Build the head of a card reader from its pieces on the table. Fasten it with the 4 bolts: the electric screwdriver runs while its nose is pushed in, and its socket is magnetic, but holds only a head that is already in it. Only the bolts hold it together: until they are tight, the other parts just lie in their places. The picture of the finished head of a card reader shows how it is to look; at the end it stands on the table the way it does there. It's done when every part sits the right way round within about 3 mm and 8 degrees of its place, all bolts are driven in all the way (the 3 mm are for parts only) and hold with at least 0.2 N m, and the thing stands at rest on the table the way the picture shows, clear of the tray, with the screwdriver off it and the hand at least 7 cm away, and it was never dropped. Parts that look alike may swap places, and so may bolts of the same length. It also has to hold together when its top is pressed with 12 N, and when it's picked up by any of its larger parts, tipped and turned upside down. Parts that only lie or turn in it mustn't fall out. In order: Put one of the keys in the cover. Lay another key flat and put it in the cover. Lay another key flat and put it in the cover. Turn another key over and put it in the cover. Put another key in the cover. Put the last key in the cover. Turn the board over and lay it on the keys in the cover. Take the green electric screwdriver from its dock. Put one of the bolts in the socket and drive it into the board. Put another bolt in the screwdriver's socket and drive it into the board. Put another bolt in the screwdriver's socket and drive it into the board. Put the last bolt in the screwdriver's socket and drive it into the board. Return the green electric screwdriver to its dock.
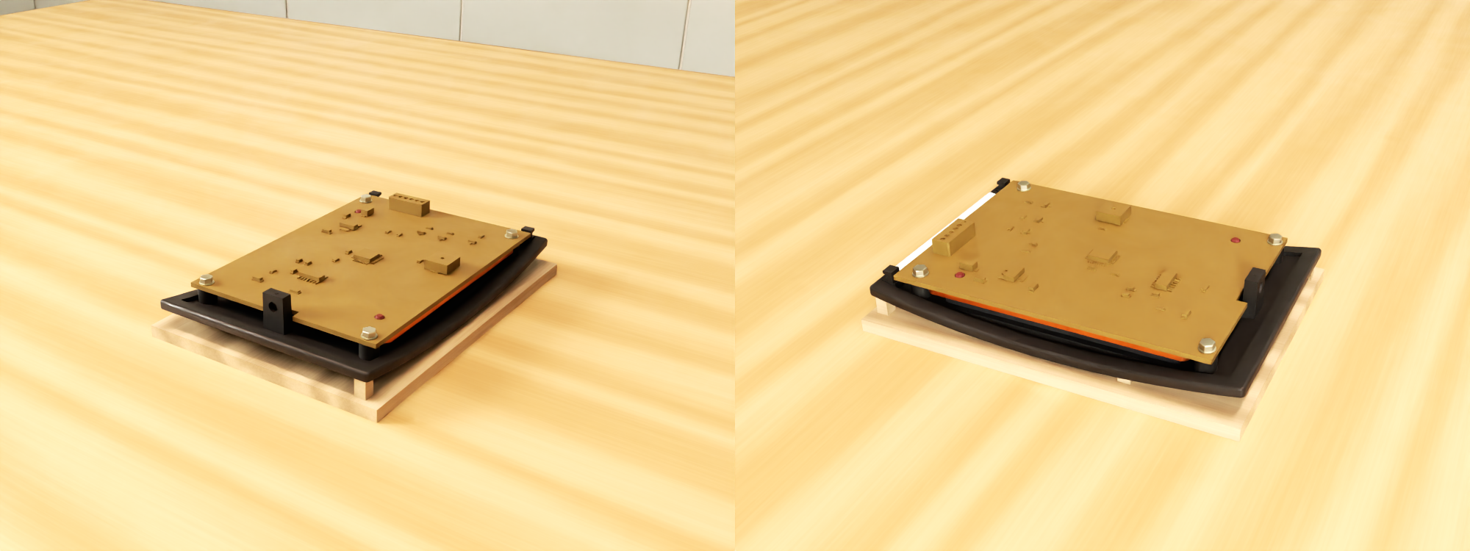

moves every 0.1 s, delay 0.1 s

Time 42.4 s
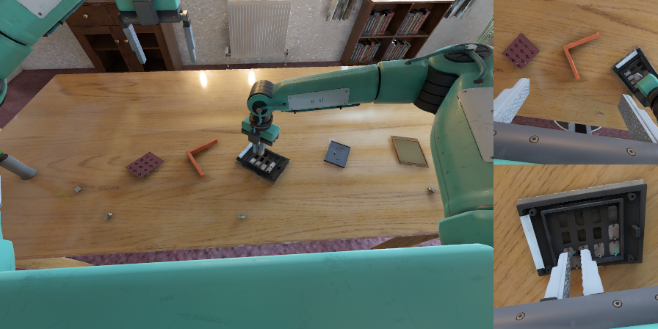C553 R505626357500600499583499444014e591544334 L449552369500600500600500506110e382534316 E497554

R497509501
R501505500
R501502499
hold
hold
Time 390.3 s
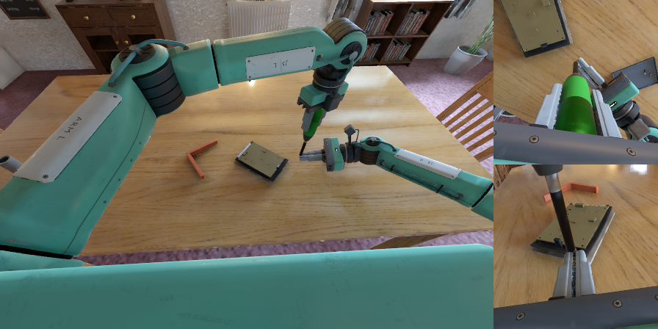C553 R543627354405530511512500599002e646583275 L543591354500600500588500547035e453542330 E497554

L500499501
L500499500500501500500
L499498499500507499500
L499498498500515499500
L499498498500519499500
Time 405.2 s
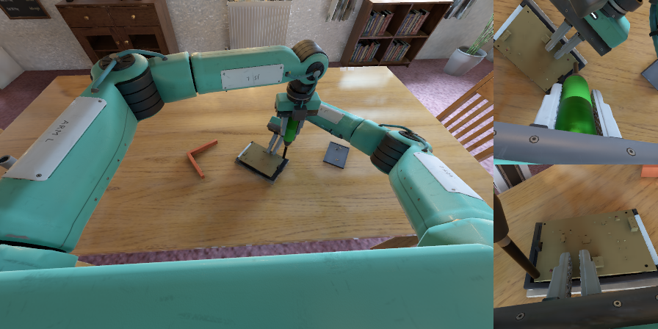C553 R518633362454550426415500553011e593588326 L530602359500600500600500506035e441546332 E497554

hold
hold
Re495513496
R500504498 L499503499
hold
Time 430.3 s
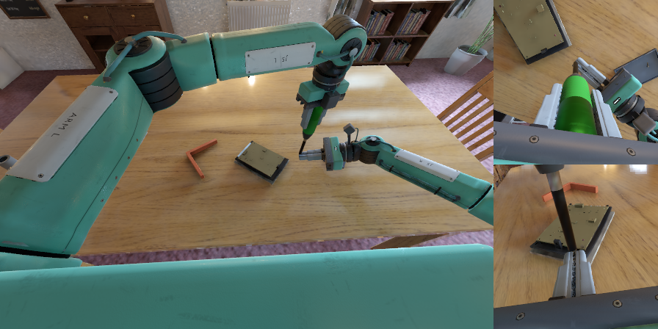C553 R542627354405530511512500599002e645586274 L542590354500600500596500530035e452539330 E497554

L499499499500519500500
L500499499500520500500
L500499499500520500500
L499498499501519499500
L499498499501519499500
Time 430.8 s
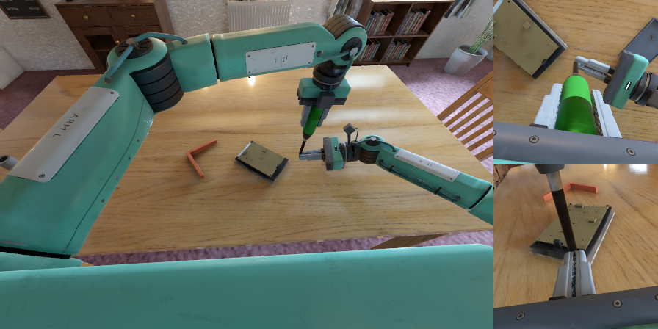C553 R542626354405530511512500599002e645586274 L543590354500600500600500494035e452539330 E497554

L499498499500520500500
L499499498500520500500
L499499498500519500500
L499498499500519500500
L499498499500520500500
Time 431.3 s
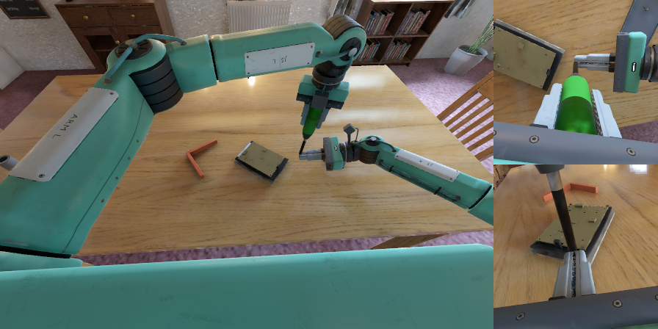C553 R542627354405530511512500599002e645586274 L543590354501600500593499462035e452540330 E497554

L499498499500520500500
L499499499500520500500
L499498498500519500500
L499498498501517500500
L499498499501511500500
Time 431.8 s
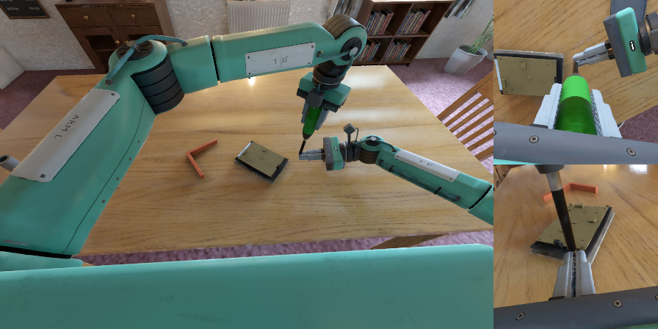C553 R542626354405530511512500599002e645586273 L543590354500600500571500430035e452540330 E497554

hold
hold
hold
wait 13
L499498498500499500500
L499498499500492500500
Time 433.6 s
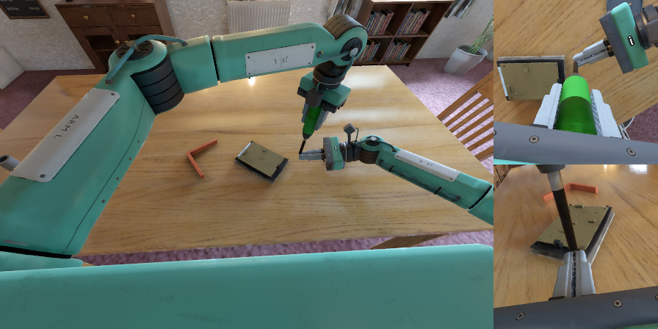C553 R542626354405530511512500599002e645586274 L543590354500600500569500428035e452540330 E497554

L499499499500485500500
L498499499500481500500
L498498499500480499500
L498498499500480499500
L499498499500481500500
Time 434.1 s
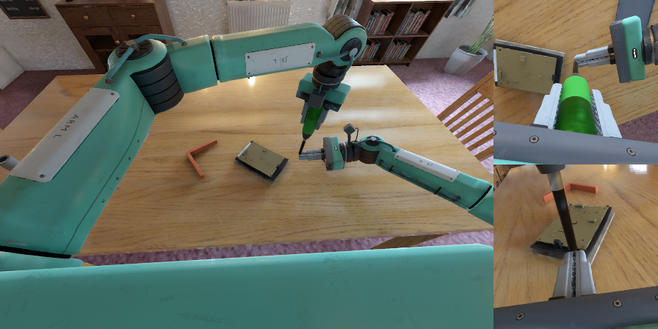C553 R542626354405530511512500599002e645586274 L542590354500600500587500451035e452540330 E497554

L500498498500480500500
L499498498500480500500
L499498499500480499500
L498499499500481499500
L499498499500481500500
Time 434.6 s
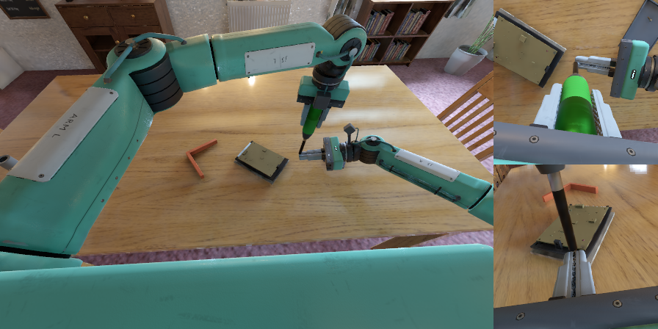C553 R542626354405530511512500599002e645586274 L542590354500600500599500485035e452540330 E497554

L499498499500481500500
L499498499500480500500
L499499498500480499500
L498499498500481500500
L499499498500481500500
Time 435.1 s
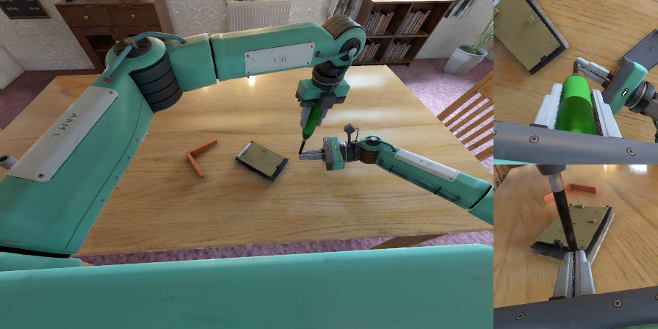C553 R542626354405530511512500599001e645586273 L542590354500600500598500521035e452539330 E497554

L499498499500481500500
L499498499500481500500
L498499499500480500500
L498499498500480500500
L498499498500480500500
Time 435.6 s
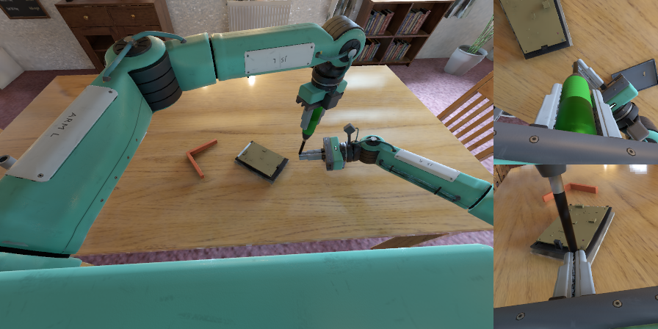C553 R542627354405530511512500599001e645586274 L542590354500600500584500554035e452539330 E497554

L499498498500481500500
L499498498500481500500
L499499498500481500500
L499499498500480500500
L499498499500482500500
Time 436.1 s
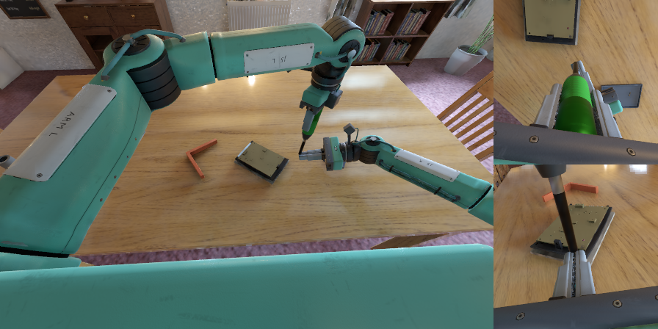C553 R542627354405530511512500599001e645586274 L542590354500600500560500580035e452538330 E497554

L499498499500489500500
hold
hold
hold
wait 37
R499499499500500500515
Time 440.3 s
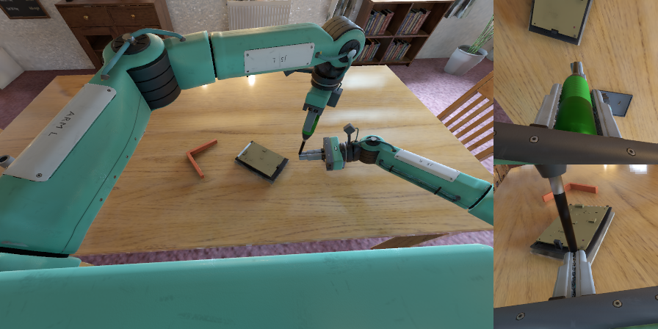C553 R542626354405530511512500599002e645586274 L542590354500600500548500588035e452538330 E497554

R499499499500500500509
hold
hold
L498497499
L496497499
L491497499500501500500
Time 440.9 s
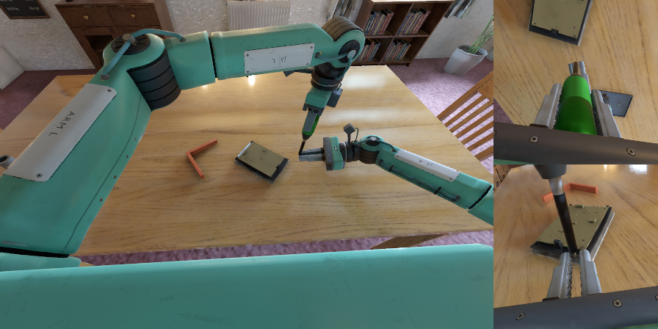C553 R542626354405530511512500599011e645586274 L542590354500600500548500588035e451538330 E497554

L485498500500504500500
R498499499 L478498501500509500500
R495498501500501499500 L470498501500515499500
R489498502500501497500 L464498501500519499500
R481498504500501495500 L461500501500522500500
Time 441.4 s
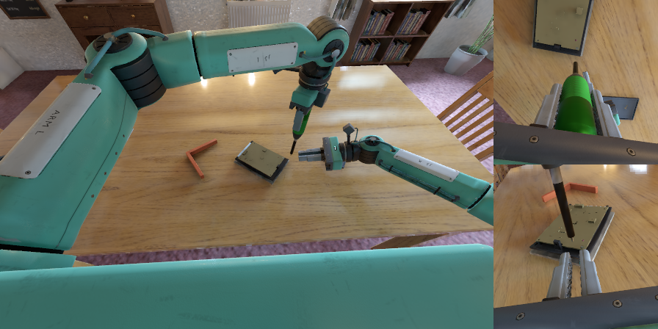C553 R541626355406531512513500599011e644586275 L531590355501600500562499578035e438538331 E497554

R475497505499502493500 L460501501500524500500
R470497506499503491500 L460501501500525500500e464501499
R467497506499503491500 L461501501500524500500
R466499506499503491500 L462502501500524500500
R469501506499503493500 L464503501500522500500
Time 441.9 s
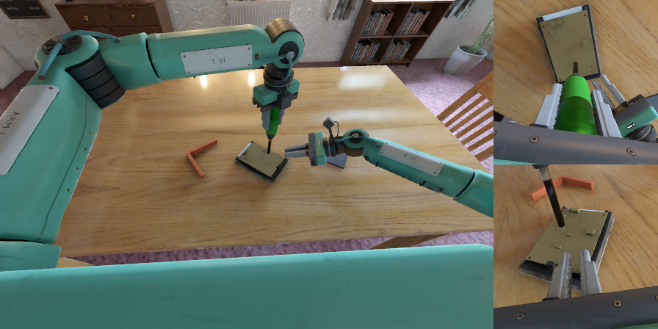C553 R529626357411542515516500599011e641584284 L513592356501600501587499548035e422539331 E497554

R474503506500503495500 L468502501500519501500
R480505505500502496500 L472501501500516501500
R486505502 L476501502500513500500
R492505501 L479501502500510500500
R495504500 L482501501500508500500
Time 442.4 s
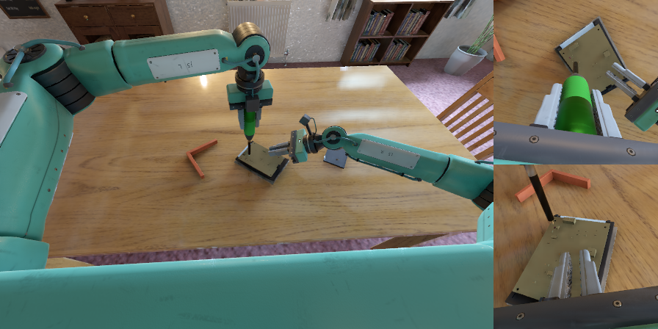C553 R516629361415550518520499598011e635583295 L496594357501600500599499515035e406542328 E497554

R497502500 L486501501500507500500
L490500501500505500500
L494499500
L497498499
hold
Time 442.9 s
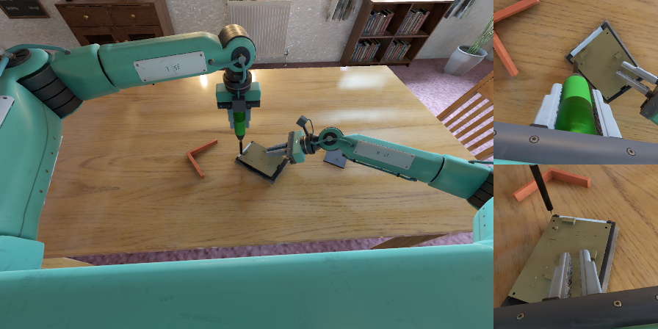C553 R515630361415550518520499598011e634584295 L491595358501600500600499507035e403543327 E497554

hold
hold
hold
hold
hold
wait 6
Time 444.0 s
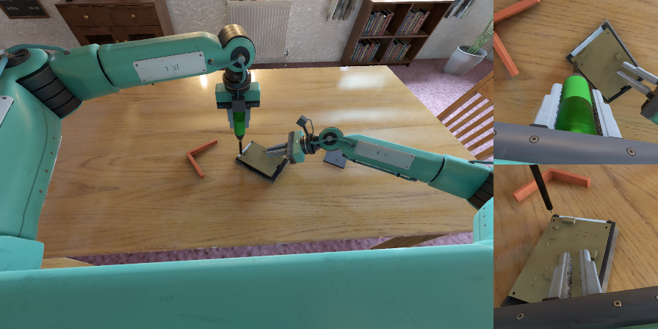C553 R515630361415550518520499598011e634584295 L491595358501600500600499507035e403542327 E497554

hold
hold
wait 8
L499500499
L499502499
L499502498
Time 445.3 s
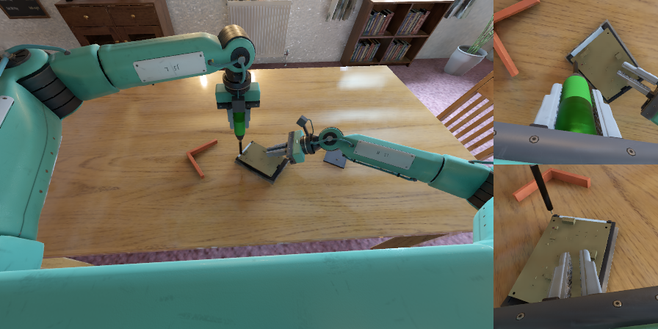C553 R515630361415550518520499598011e634584295 L491596358501600500600499507035e403543327 E497554

L499502498
L499502499
L499503499
L499502498
L499502498
